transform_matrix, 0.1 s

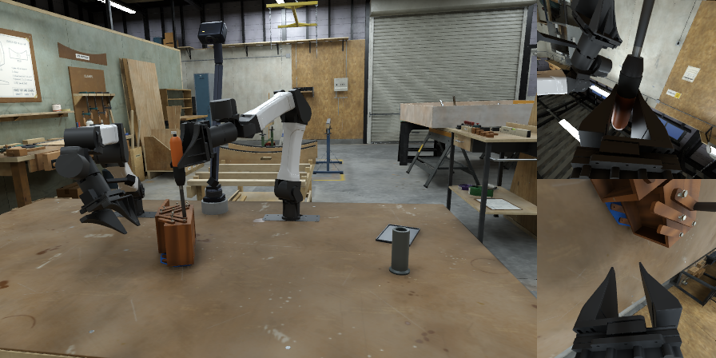R 499 -58 114, 10 51 -85, -6 86 51, 40. L 445 60 260, 84 -52 -12, 53 85 1, 29. Camera 1331 450 419, -96 -17 -21, -17 99 -3
right matrix: -0.994 -0.061 0.095 0.499 -0.004 0.860 0.510 -0.058 -0.113 0.507 -0.855 0.114; gripper: 0.040
left matrix: -0.098 0.529 0.843 0.445 0.070 0.849 -0.524 0.060 -0.993 0.008 -0.120 0.260; gripper: 0.029

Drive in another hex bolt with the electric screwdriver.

right matrix: -0.993 -0.062 0.096 0.499 -0.004 0.859 0.511 -0.058 -0.114 0.508 -0.854 0.114
left gripper: 0.019
